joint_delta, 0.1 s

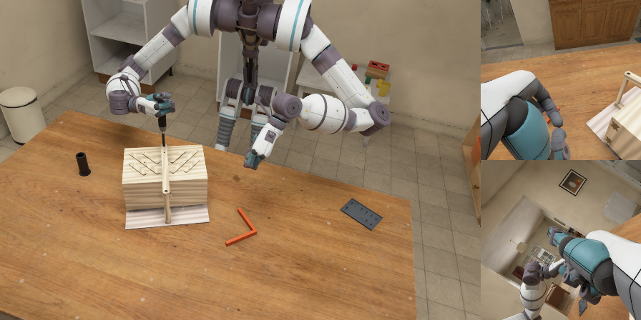R joints 23 45 -12 116 137 -60 13, 475 -128 369, -57 82 9, 82 57 8, 0, tips 85 117 98, 32 52 84, 7 45 71. L joints 40 55 -30 134 42 -76 72, 568 171 242, 0 -42 -91, -98 -16 7, 0, tips 24 -46 133, 27 -71 136, 9 -54 92. Torso joints 515. Base. Camera 1587 381 1150, -74 -17 -65, -29 95 8

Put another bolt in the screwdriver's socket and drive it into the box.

R500497499496503498500500t499500501i501502496m500504497 L455549547508499496557500t500500500i500500500m500500500
